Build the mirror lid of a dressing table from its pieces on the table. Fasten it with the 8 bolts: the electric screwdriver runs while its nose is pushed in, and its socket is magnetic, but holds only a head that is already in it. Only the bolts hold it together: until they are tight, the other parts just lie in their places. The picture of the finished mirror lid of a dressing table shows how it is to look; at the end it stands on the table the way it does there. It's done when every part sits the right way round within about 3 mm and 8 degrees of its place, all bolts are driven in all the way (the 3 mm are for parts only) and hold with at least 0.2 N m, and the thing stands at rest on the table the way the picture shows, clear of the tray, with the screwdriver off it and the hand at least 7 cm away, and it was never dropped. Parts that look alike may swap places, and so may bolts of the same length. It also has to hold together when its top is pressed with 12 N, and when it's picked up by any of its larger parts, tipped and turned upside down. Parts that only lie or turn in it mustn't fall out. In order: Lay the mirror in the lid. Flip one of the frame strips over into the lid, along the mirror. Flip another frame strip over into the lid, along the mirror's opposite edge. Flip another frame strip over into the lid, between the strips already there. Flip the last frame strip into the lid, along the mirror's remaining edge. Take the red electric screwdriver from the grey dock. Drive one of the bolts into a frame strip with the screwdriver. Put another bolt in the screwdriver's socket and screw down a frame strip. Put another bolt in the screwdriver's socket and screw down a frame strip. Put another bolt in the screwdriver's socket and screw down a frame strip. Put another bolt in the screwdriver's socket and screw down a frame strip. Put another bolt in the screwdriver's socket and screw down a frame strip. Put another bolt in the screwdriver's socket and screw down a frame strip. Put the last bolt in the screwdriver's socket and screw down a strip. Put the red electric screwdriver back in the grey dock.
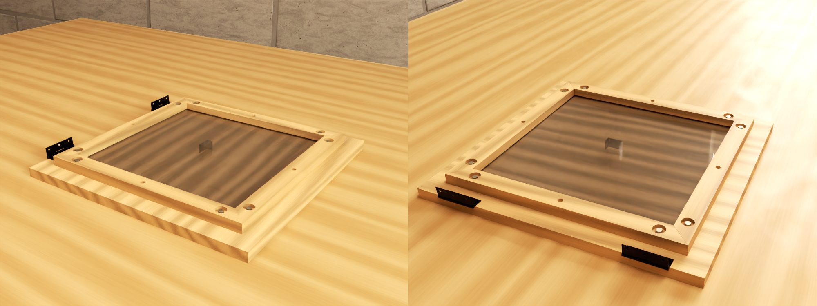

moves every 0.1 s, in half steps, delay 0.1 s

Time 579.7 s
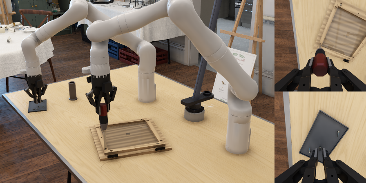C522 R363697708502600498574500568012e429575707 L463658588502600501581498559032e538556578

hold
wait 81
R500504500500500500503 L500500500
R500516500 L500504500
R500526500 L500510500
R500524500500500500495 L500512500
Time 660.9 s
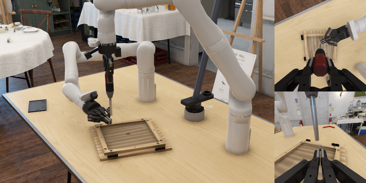C522 R467684618563515424423510437002e408641749 L469635614500600500476500597032e545549598

R506490501514500483500
R502492501509500489500
R500492500503500495500
R500490500
R502492501
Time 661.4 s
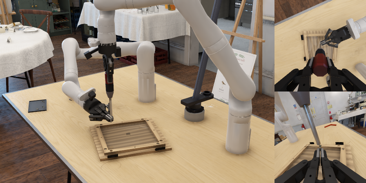C522 R469682618565515426425527439002e407636748 L469635614500600500476500597032e545549598

R503494502
R503496502
R503496502
R503498502499498502500
R502500501494498506500
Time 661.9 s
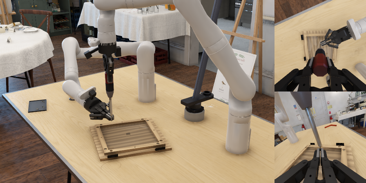C522 R469680619565515426425527440002e407636748 L469634614500600500476500597032e545549598

R500498500490500510500
R499498497487500516500
R497498496482500520500
R496498495482500520500
R497498498486500517500
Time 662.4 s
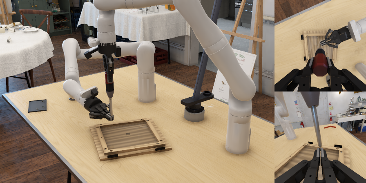C522 R469680618564516425423512437002e408638750 L469634614500600500476500597032e545549598

R497498498490500510500
R497498498494500506500 L500500500500504500500
R497500498 L500502500500518500500
R498502499 L500502500500532500500
L499502502500538500500
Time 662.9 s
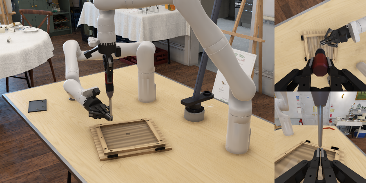C522 R468681617562516423423499437002e408640751 L468634614500600500482500598032e545549598

L499502502501538498500
L500498500501538498500
L500498500500540500500
L500498500500540500500
L500498500501538498500
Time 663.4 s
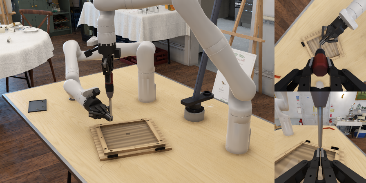C522 R468681617562516423423499437002e408641751 L468635615500600500522500598032e545549596

L498498499501538498500
L499498502500538500500
L499498502500538500500
L500498500503538499500
L500498500503540499500
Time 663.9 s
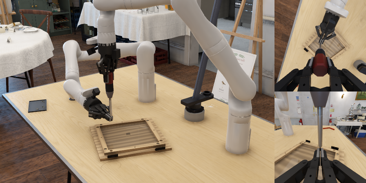C522 R468681617562516423422499437002e408641751 L468635616501600500552499585032e544550594

L501498503500540500500
L501498503500538500500
R500500500 L500498500502534501500
R500498500 L500498500503520499500
hold
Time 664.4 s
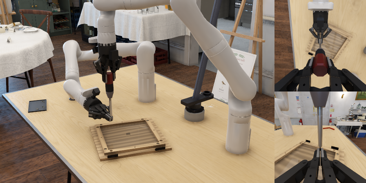C522 R468681618562516423422500437002e408641751 L468635616502600500579499561032e543550592

R500498500
R500498500498500499500
L500500500502500501500
hold
hold
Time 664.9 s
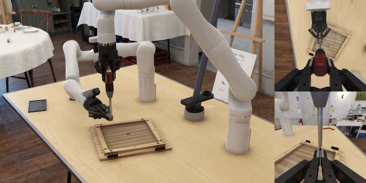C522 R468681618562515423422499437002e408641751 L468635616502600500581498559032e543550592

hold
hold
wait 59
R500500500500500500514
R500500500500500500508
hold
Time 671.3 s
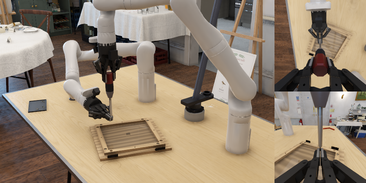C522 R468680618562515423423499437008e408641751 L468635616502600500581498559032e543550591

hold
hold
hold
R496500503
R487496516
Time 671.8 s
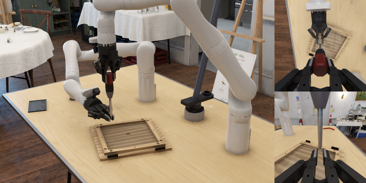C522 R468680618562515423423499437014e408641751 L468635616502600501581498559032e543550591

R472496530502500501500 L503496504
R451498546506500506503 L511494513
R438498557511498513503 L525496530498502499500
R424502563516498520503 L543508551
R421508564521498523495e521382516 L555520565
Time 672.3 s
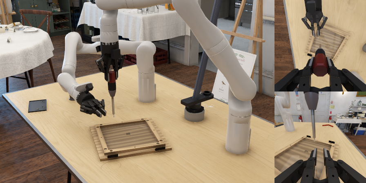C522 R456680629561524425423498437017e410631759 L472635621502600500581498559032e545549592

R419510563522498526500 L561524568
R421512564524496527500 L561524568
R421516564525496525500 L560522570
R419516563525496525500 L559520572
R417514563524496527500 L558522573
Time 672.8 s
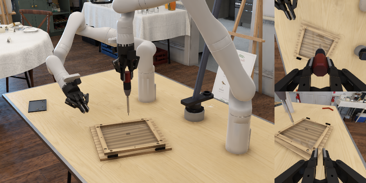C522 R432683648552555435425493434012e418600761 L490643641502600500581498559032e554544600

R417510563524496527500 L559526572
R416510565525496525500 L557530566
R414510564525494525500 L547534551
R412510563525494525500 L527536529
R414508564527494526500 L510530510
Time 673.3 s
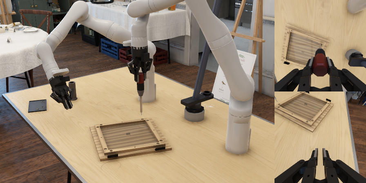C522 R412686664540576449429491430012e422588758 L502651656502600500581499558032e556543606

R416506565527494526500 L502516501
R417506563526494524500
R418508562526494524500
R417508563528494524500
R417510563528494524500
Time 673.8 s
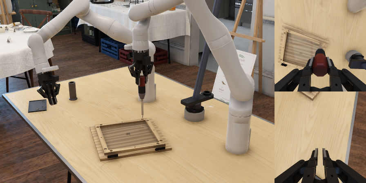C522 R389687682523593471435492425012e425580751 L503654657502600500581498559032e555544607

R414514564528494524500
R413512562528492524500
R418512557526492524500
R427522553522494522500
R443536541518496517500
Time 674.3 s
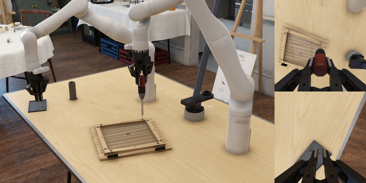C522 R367690699504600494440498420012e424579742 L503654656502600500581498559032e555544607

R469540524511498509500
R490532506
R497518501
hold
hold
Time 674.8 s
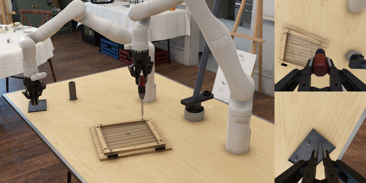C522 R361697704499600501441500419012e421582739 L503654656502600500581498559032e555544606

hold
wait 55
L500500500
L501506503
L500512504
L500514504
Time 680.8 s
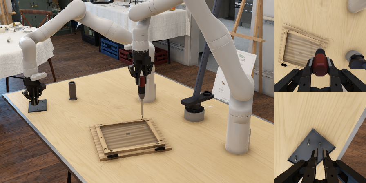C522 R361697704499600501441500419012e421582739 L503655657502600500581498559032e555544607

L499508502
L500504500
hold
L500500500
L502500501
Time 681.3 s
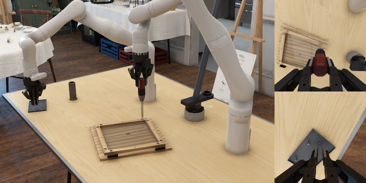C522 R361697704499600501441500419012e421582739 L503657657502600500581498559032e554545607

L502500501
L499500502
hold
L498500499
L499500497
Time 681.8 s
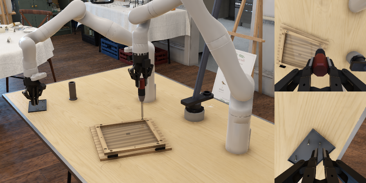C522 R361697704499600501441500419012e421582739 L503657657502600500581498559032e554545608

L501500498
hold
L502498501
L502502501
L500504500
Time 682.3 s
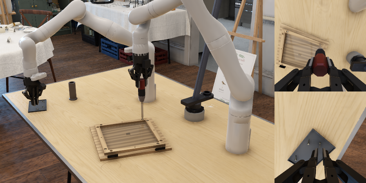C522 R361697704499600501441500419012e421582739 L503658657502600500581498559032e554545607

hold
L501500498
hold
hold
hold
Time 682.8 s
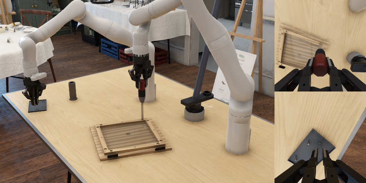C522 R361697704499600501441500419012e421582739 L503659657502600500581498559032e554545607

hold
hold
L500498500
hold
hold
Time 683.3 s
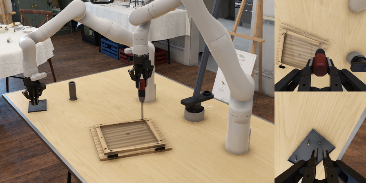C522 R361697704499600501441500419012e421582739 L503659657502600500581498559032e554545607

hold
hold
hold
hold
hold
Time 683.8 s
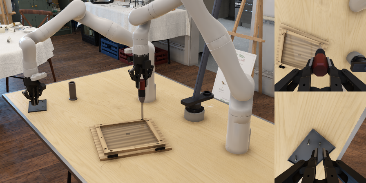C522 R361697704499600501441500419012e421582739 L503659657502600500581498559032e554545607

hold
hold
hold
hold
hold
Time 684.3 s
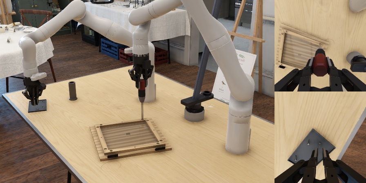C522 R361697704499600501441500419012e421582739 L503659657502600500581498559032e554545607

hold
hold
hold
hold
hold
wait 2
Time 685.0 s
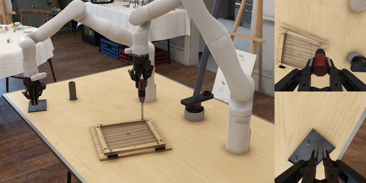C522 R361697704499600501441500419012e421582739 L503659657502600500581498559032e554545607

hold
hold
hold
hold
hold
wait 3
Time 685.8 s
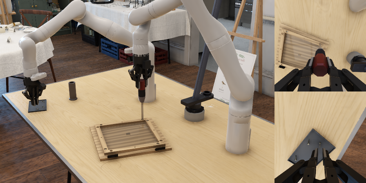C522 R361697704499600501441500419012e421582739 L503659657502600500581498559032e554545607

hold
hold
hold
hold
hold
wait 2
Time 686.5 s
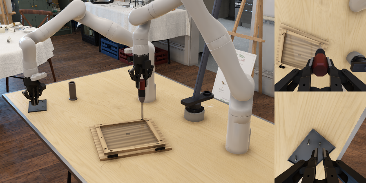C522 R361697704499600501441500419012e421582739 L503659657502600500581498559032e554545607

hold
hold
hold
hold
hold
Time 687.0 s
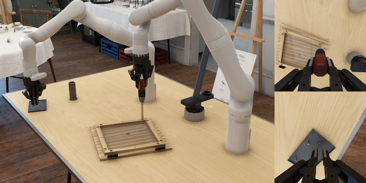C522 R361697704499600501441500419012e421582739 L503659657502600500581498559032e554545607

hold
hold
hold
hold
hold
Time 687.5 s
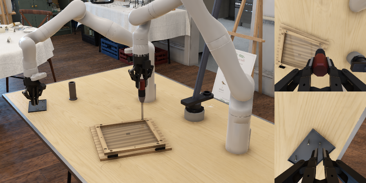C522 R361697704499600501441500419012e421582739 L503659657502600500581498559032e554545607

hold
hold
hold
hold
hold
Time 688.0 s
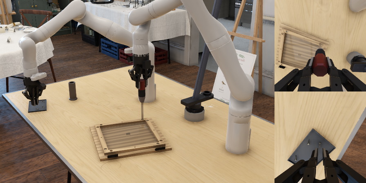C522 R361697704499600501441500419012e421582739 L503659657502600500581498559032e554545607

hold
hold
hold
hold
hold
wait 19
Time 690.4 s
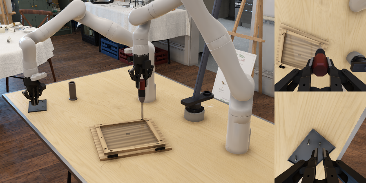C522 R361697704499600501441500419012e421582739 L503659657502600500581498559032e554545607

hold
hold
hold
hold
hold
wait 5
